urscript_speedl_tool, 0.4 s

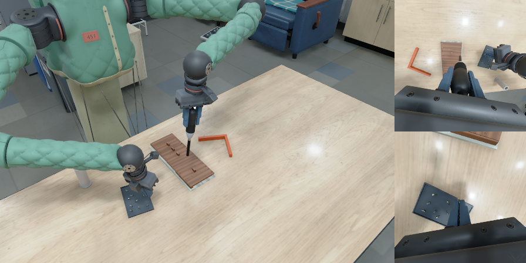R -200 883 696, 14 98 12, 89 -7 -46, 2. L -37 650 814, -12 99 -10, -89 -15 -44, 33. Base. Camera 1693, -2 65 76, 100 2 0

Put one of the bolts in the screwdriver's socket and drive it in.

speedl(in_tool([0.131, 0.067, 0.002, -0.26, 0.89, 0.59]), a=5) # right
rq_move(254) # right
speedl(in_tool([-0.004, -0.028, 0.053, -0.42, 0.00, -0.89]), a=5) # left
rq_move(255) # left
set_base([0.000, 0.000, 0.000])
